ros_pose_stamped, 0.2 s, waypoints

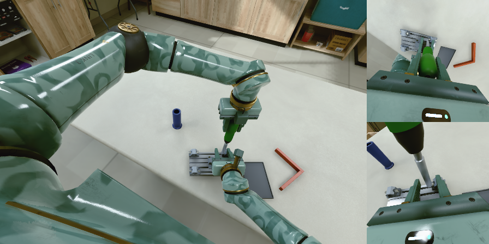R 488 78 61, 77 44 -47, 50 -86 0, 39. L 487 75 229, 0 0 -100, 50 -86 0, 36. Base. Camera 99 38 719, 53 31 -79, 50 -87 0
right_pose: {position: {x: 0.4877, y: 0.0782, z: 0.0608}, orientation: {x: -0.827, y: -0.224, z: -0.499, w: 0.132}}
right_gripper: {position: 0.0390}
left_pose: {position: {x: 0.4875, y: 0.0754, z: 0.2288}, orientation: {x: -0.965, y: -0.260, z: -0.001, w: 0.001}}
left_gripper: {position: 0.0356}
base: {forward: 0.0000, left: 0.0000, turn_left: 0.000}

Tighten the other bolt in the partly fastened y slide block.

right_pose: {position: {x: 0.4879, y: 0.0778, z: 0.0598}, orientation: {x: -0.828, y: -0.223, z: -0.497, w: 0.133}}
left_pose: {position: {x: 0.4875, y: 0.0754, z: 0.2297}, orientation: {x: -0.966, y: -0.260, z: -0.001, w: 0.001}}
left_gripper: {position: 0.0260}
base: {forward: 0.0000, left: -0.0001, turn_left: 0.000}
